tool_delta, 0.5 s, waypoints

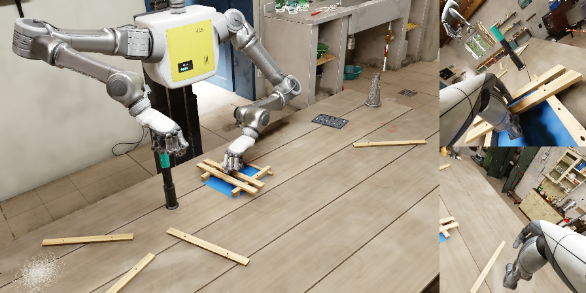R -184 571 961, 0 100 0, 89 0 -46, 22, tips 15 24 122, 17 78 123, 7 47 81, -11 43 71. L -11 841 1254, -15 97 -18, 62 24 75, 16, tips 16 -28 122, 18 -73 123, 7 -47 80, -11 -44 71. Base. Camera 876, -4 50 87, 100 7 0

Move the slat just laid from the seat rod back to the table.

R500500500500500500499t500500500i500500500m500500500r500500500 L500501505501500500497t500496500i500503500m500500500r500500500 B500500500
